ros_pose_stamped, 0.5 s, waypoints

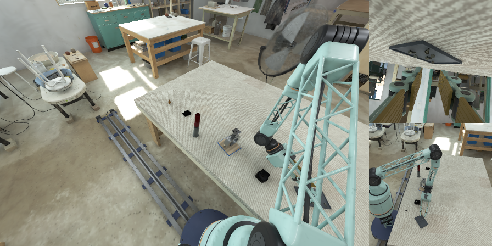R 383 -397 60, -56 -75 -35, 80 -60 0, 34. Base. Head 12 50. Camera 55 226 820, 63 13 -77, 21 -98 0
pose: {position: {x: 0.3833, y: -0.3971, z: 0.0602}, orientation: {x: 0.733, y: 0.368, z: -0.512, w: 0.254}}
gripper: {position: 0.0339}
base: {forward: 0.0000, left: 0.0000, turn_left: 0.000}
head: {pan: 0.210, tilt: 0.874}

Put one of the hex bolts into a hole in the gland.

pose: {position: {x: 0.3687, y: -0.4153, z: 0.0287}, orientation: {x: 0.726, y: 0.379, z: -0.511, w: 0.262}}
gripper: {position: 0.0138}
